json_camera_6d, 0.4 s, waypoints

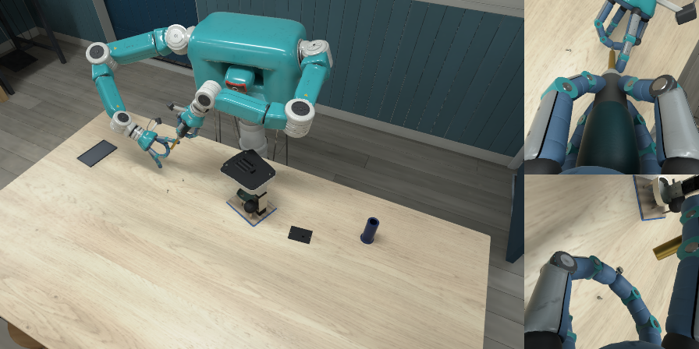R -371 -80 1379, 79 56 25, -18 60 -78, 0, tips 0 -4 110, 78 0 121, 0 6 110, -81 0 120. L -283 -159 1249, -54 44 72, -65 -76 -2, 22, tips 0 17 123, 16 0 123, 0 -19 122, -18 0 122. Base. Camera 1079, -1 -67 -74
{"right": {"position": [-0.371, -0.080, 1.379], "rotation": [0.587, -0.570, -0.575, -0.176, 0.604, -0.778], "gripper": 0.000, "thumb": [0.000, -0.004, 0.110], "index": [0.078, 0.000, 0.121], "middle": [0.000, 0.006, 0.110], "ring": [-0.081, 0.000, 0.120]}, "left": {"position": [-0.283, -0.159, 1.249], "rotation": [-0.539, 0.476, -0.695, -0.648, -0.762, -0.019], "gripper": 0.022, "thumb": [0.000, 0.017, 0.123], "index": [0.016, 0.000, 0.123], "middle": [0.000, -0.019, 0.122], "ring": [-0.018, 0.000, 0.122]}, "base": [0.000, 0.000, 0.000]}

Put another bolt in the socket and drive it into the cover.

{"right": {"position": [-0.370, -0.080, 1.379], "rotation": [0.587, -0.570, -0.574, -0.176, 0.603, -0.778], "gripper": 0.000, "thumb": [0.000, 0.007, 0.100], "index": [0.078, 0.000, 0.121], "middle": [0.000, -0.014, 0.091], "ring": [-0.084, 0.000, 0.118]}, "left": {"position": [-0.294, -0.151, 1.266], "rotation": [-0.536, 0.474, -0.698, -0.647, -0.763, -0.021], "gripper": 0.008, "thumb": [0.001, -0.006, 0.109], "index": [-0.016, -0.004, 0.099], "middle": [0.002, 0.014, 0.098], "ring": [0.010, -0.004, 0.104]}, "base": [0.000, 0.000, 0.000]}
